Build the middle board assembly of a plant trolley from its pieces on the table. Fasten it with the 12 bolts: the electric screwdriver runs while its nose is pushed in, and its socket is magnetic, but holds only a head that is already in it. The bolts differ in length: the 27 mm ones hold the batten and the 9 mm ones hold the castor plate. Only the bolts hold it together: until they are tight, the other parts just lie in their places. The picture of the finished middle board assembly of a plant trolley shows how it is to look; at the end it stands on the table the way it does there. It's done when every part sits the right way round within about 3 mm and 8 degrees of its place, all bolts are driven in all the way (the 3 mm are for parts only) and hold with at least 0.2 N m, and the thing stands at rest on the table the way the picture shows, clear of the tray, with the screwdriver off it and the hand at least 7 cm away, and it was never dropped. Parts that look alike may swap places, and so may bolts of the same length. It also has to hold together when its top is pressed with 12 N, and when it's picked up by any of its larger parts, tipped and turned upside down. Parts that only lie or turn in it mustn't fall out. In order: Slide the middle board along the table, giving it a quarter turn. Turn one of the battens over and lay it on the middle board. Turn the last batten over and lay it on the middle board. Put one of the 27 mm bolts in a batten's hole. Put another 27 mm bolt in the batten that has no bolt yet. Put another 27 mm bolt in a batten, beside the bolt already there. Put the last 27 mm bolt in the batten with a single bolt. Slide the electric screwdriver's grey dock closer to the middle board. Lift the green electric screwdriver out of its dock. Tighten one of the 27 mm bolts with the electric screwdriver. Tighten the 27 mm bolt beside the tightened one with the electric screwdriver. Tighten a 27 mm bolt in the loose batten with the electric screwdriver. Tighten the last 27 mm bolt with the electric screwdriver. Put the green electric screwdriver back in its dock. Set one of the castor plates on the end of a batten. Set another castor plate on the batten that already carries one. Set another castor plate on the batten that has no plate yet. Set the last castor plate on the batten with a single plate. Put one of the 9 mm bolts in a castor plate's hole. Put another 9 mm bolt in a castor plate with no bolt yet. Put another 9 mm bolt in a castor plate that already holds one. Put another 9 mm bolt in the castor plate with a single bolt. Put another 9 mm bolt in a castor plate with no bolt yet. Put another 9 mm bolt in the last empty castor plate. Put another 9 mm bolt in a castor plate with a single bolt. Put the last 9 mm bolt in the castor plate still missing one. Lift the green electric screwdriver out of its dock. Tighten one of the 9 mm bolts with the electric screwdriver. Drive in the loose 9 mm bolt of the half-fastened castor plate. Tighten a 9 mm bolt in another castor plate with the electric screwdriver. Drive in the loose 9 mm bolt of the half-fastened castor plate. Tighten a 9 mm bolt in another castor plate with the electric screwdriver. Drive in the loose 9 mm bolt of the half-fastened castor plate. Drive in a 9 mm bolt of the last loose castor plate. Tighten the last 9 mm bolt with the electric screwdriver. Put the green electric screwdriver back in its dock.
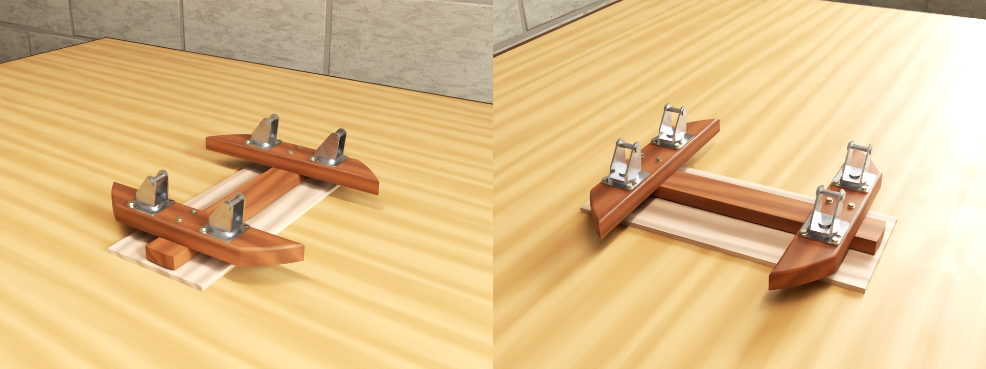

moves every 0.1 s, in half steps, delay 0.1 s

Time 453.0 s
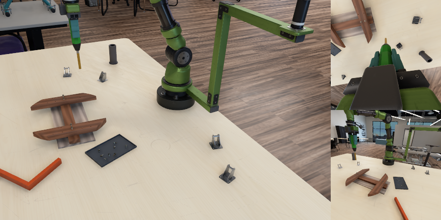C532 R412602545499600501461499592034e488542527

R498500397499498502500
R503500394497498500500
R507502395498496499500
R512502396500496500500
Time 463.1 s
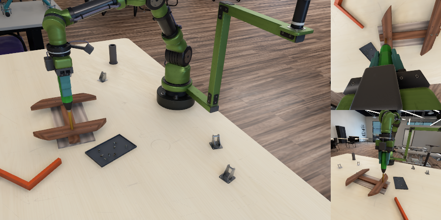C532 R423620463499600498454501589034e491550500

R503508500
hold
R502508501
hold
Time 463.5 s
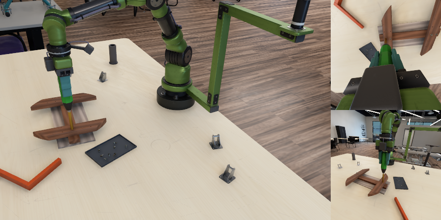C532 R423621463499600499454501589034e491550500

hold
hold
R502508501
hold
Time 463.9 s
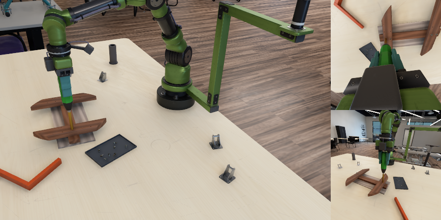C532 R423621463499600498454501589034e491550500

R502508501
hold
hold
hold
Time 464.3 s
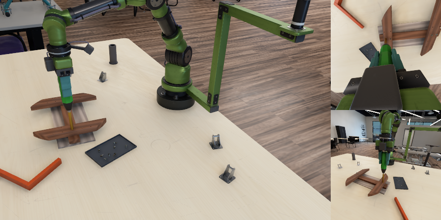C532 R423621463499600498454501589034e491550500

hold
hold
hold
hold
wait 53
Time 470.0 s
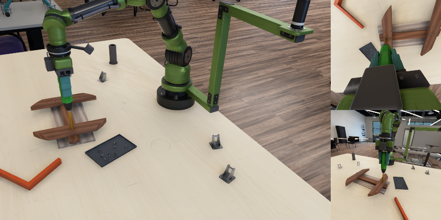C532 R423621463499600498454501589034e491550500

hold
hold
hold
hold
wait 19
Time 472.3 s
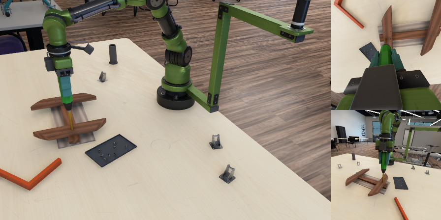C532 R423621463499600498454501589034e491550500

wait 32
R502502501
R499498504498498499500
R495500514488500495500
R490502526478500491500
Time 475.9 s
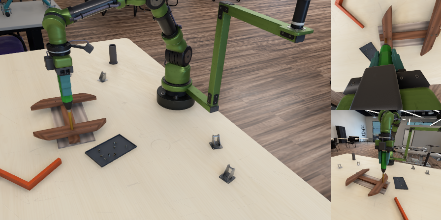C532 R423620464500600496453503588034e491550500

R488504532475500489500
R487508533474500488500
R487510533472500489500
R487512533472500489500
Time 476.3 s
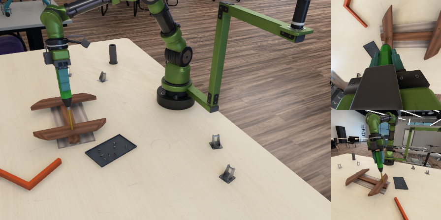C532 R420621471508597476455525586034e487548508

R485512532475500489500
R486510531477500490500
R489494525487500494500
R493472517
